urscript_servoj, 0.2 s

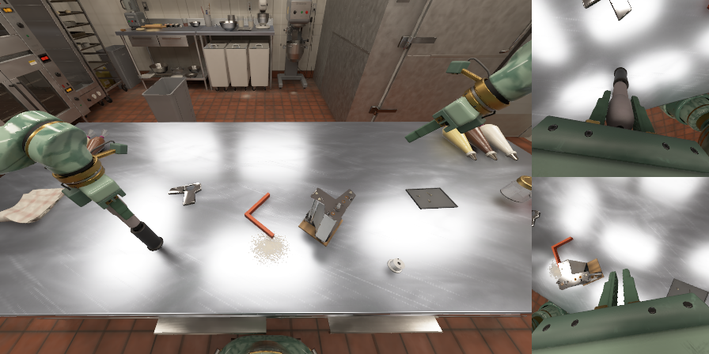R joints 116 68 -100 86 -96 85 -45, 566 -392 310, 34 32 -88, 61 -79 -5, 10. L joints 112 75 -108 118 -121 101 -20, 411 363 194, -1 0 -100, -52 -85 1, 34. Torso joints 298. Base. Head 0 46. Camera 162 0 574, 69 0 -72, 0 -100 0
servoj([2.0301, 1.1849, -1.7381, 1.5031, -1.6815, 1.4865, -0.7788]) # right
rq_move(231) # right
servoj([1.9572, 1.3087, -1.8844, 2.0630, -2.1061, 1.7709, -0.3523]) # left
rq_move(175) # left
set_torso([0.298])
set_base([0.000, 0.000, 0.0000])
set_head([-0.0005, 0.8070])

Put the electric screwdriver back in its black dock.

servoj([1.9527, 1.3049, -1.8847, 2.0656, -2.1110, 1.7658, -0.3430]) # left
rq_move(199) # left
set_base([0.000, 0.000, 0.0001])
set_head([-0.0018, 0.8077])
